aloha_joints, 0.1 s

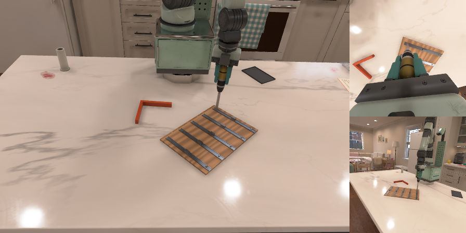R joints -35 30 -7 133 10 16 36, 308 131 155, 2 -1 -100, 30 95 0, 31. Camera 1155 -93 649, -78 5 -62, 3 100 4
[-0.604, 0.530, -0.129, 2.321, 0.178, 0.287, 0.630, 0.33]

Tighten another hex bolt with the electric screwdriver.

[-0.597, 0.535, -0.123, 2.323, 0.181, 0.279, 0.627, 0.00]
